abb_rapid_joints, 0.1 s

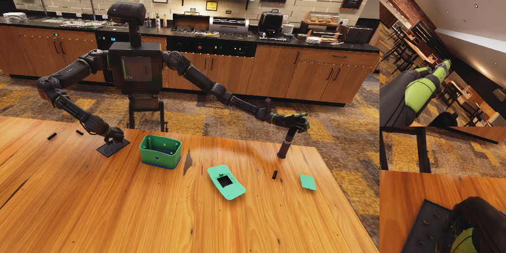R joints 82 34 -103 89 117 -76 -80, 387 -127 25, -8 -20 -98, -65 75 -10, 2, tips 18 34 106, 18 60 108, 6 43 74, -10 40 66, -22 39 59. L joints 36 51 17 26 -19 24 125, 539 795 191, 100 -2 3, -2 -98 -22, 0, tips 65 -96 80, 23 -81 105, 5 -84 111, -13 -78 106, -31 -69 91. Torso joints 360. Base. Camera 1233 146 748, -80 13 -59, 12 99 5
T_ROB_R: MoveAbsJ [81.7,34.2,-102.8,88.8,117.4,-75.6,-79.8], vmax, fine, tool0;
T_ROB_R: g_MoveTo 2.1;
T_ROB_R: Set_thumb [17.5,34.3,106.1];
T_ROB_R: Set_index [18.3,59.5,108.0];
T_ROB_R: Set_middle [6.1,43.3,74.4];
T_ROB_R: Set_ring [-10.2,40.1,65.9];
T_ROB_R: Set_little [-21.6,38.9,59.5];
T_ROB_L: MoveAbsJ [35.8,50.7,17.2,25.8,-18.7,23.8,125.4], vmax, fine, tool0;
T_ROB_L: g_MoveTo 0.0;
T_ROB_L: Set_thumb [64.6,-95.7,80.0];
T_ROB_L: Set_index [22.8,-80.7,104.8];
T_ROB_L: Set_middle [4.9,-84.0,111.4];
T_ROB_L: Set_ring [-13.4,-78.2,105.7];
T_ROB_L: Set_little [-31.5,-68.6,91.0];
Set_torso [359.5];
Set_base [0.0,0.0,0.0];

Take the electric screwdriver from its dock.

T_ROB_R: g_MoveTo 2.6;
T_ROB_R: Set_thumb [17.5,34.2,106.1];
T_ROB_R: Set_index [18.5,59.8,107.2];
T_ROB_R: Set_middle [6.0,43.3,74.5];
T_ROB_R: Set_ring [-10.3,40.3,65.7];
T_ROB_R: Set_little [-21.1,38.9,59.1];
T_ROB_L: MoveAbsJ [42.9,48.4,16.2,20.2,-19.7,24.7,120.6], vmax, fine, tool0;
T_ROB_L: Set_thumb [63.8,-95.1,80.8];
T_ROB_L: Set_index [22.8,-80.7,104.7];
T_ROB_L: Set_middle [4.9,-84.6,111.9];
T_ROB_L: Set_ring [-13.3,-78.2,105.9];
T_ROB_L: Set_little [-31.5,-68.5,91.0];
Set_base [-0.1,-0.1,0.0];
